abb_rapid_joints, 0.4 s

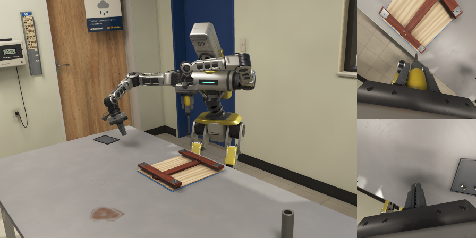R joints 103 84 -119 87 -66 74 1, 377 -454 830, 0 35 -94, -8 -93 -35, 2. L joints 121 9 -105 80 -59 87 66, 443 -7 1036, 1 0 -100, 0 -100 0, 34. Torso joints 349. Base. Camera 2179 682 1529, -88 -38 -29, -38 92 -5
T_ROB_R: MoveAbsJ [103.0,84.0,-118.9,86.7,-66.3,74.4,1.1], vmax, fine, tool0;
T_ROB_R: g_MoveTo 1.6;
T_ROB_L: MoveAbsJ [120.8,9.0,-104.9,80.0,-59.1,86.8,66.1], vmax, fine, tool0;
T_ROB_L: g_MoveTo 34.3;
Set_torso [348.8];
Set_base [0.0,0.0,0.0];

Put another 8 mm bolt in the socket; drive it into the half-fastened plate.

T_ROB_R: MoveAbsJ [98.6,80.6,-115.2,93.6,-55.6,69.2,-13.6], vmax, fine, tool0;
T_ROB_R: g_MoveTo 0.0;
T_ROB_L: MoveAbsJ [124.3,10.4,-102.4,79.6,-56.5,91.3,65.8], vmax, fine, tool0;
T_ROB_L: g_MoveTo 0.0;
